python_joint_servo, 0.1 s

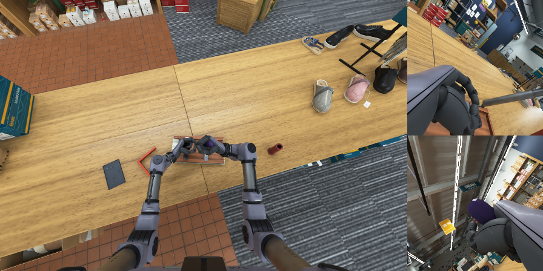R joints 2 -5 90 111 -86 -17, 370 36 1063, -53 83 19, 79 39 48, 0, tips 35 64 103, 21 39 66, 5 38 66, -11 34 62, -26 31 59. L joints -4 -2 86 77 -48 -2, 458 36 867, 5 -97 -22, -99 -7 8, 0, tips 15 -40 108, 21 -51 109, 5 -44 67, -12 -42 59, -27 -39 54. Torso joints 558. Base. Head 0 69. Camera 216 0 1645, 36 0 -93, 0 -100 0
right.servo_j([0.038, -0.094, 1.566, 1.933, -1.506, -0.300])
right.gripper.move(0.000)
right.move_thumb(0.035, 0.064, 0.103)
right.move_index(0.021, 0.039, 0.066)
right.move_middle(0.005, 0.038, 0.066)
right.move_ring(-0.011, 0.034, 0.062)
right.move_little(-0.026, 0.031, 0.059)
left.servo_j([-0.065, -0.036, 1.508, 1.340, -0.843, -0.036])
left.gripper.move(0.000)
left.move_thumb(0.015, -0.040, 0.108)
left.move_index(0.021, -0.051, 0.109)
left.move_middle(0.005, -0.044, 0.067)
left.move_ring(-0.012, -0.042, 0.059)
left.move_little(-0.027, -0.039, 0.054)
torso.move(0.558)
base.move(0.000, 0.000, 0.000)
head.move(0.000, 1.200)

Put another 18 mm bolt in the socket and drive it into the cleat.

right.servo_j([0.040, -0.094, 1.568, 1.930, -1.507, -0.300])
right.move_thumb(0.035, 0.065, 0.102)
right.move_index(0.021, 0.045, 0.059)
right.move_middle(0.006, 0.047, 0.057)
right.move_ring(-0.010, 0.042, 0.054)
right.move_little(-0.027, 0.040, 0.046)
left.servo_j([-0.020, -0.022, 1.489, 1.292, -0.945, 0.003])
left.move_thumb(0.016, -0.042, 0.107)
left.move_index(0.021, -0.047, 0.106)
left.move_little(-0.028, -0.039, 0.054)
